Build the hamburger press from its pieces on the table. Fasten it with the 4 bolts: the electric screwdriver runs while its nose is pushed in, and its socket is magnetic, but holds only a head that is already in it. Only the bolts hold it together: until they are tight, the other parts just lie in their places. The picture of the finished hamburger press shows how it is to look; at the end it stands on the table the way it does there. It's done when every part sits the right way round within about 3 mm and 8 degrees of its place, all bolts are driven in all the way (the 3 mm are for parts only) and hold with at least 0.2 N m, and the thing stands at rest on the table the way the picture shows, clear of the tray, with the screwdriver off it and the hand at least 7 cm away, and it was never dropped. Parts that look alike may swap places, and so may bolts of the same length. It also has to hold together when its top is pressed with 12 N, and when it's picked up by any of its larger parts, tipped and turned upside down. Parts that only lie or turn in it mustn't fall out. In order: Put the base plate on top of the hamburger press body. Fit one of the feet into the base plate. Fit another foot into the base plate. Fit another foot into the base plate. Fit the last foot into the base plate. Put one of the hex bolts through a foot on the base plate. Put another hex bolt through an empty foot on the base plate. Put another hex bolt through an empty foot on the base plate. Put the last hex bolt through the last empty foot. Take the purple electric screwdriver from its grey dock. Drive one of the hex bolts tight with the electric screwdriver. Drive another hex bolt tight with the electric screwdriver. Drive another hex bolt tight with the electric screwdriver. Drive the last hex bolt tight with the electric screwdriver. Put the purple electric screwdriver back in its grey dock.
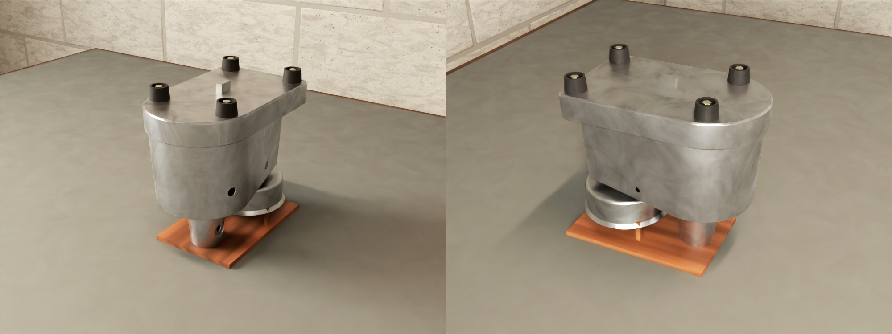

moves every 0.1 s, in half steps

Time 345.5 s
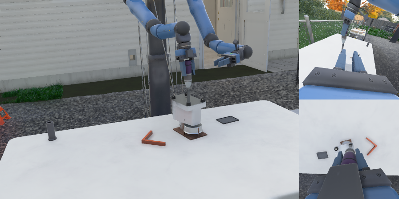C517 R544587625510598481409501458040e504533709 L586583665416515448448500585023e598565765

R500468500
R488458505
R464462509
R440478516
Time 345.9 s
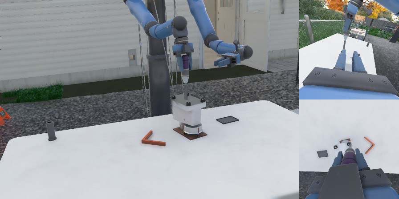C517 R540582625510598481409501458040e502535710 L587583664416515448448500585023e598565764

R419486520
R406494522
R403498520
R409498517
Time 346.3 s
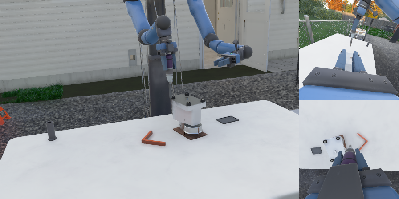C517 R518580630510598481409501458040e492546714 L586583664416515448448500585023e598565765

R419498516
R435498516
R457498514
R476496509
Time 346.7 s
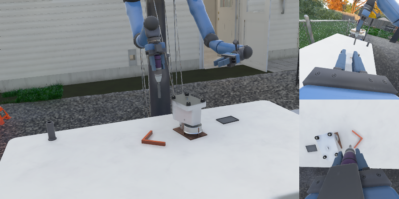C517 R506580633510598481409501457040e484552717 L586583665416515448448500585023e598565765

R491496504
hold
R500498500
hold
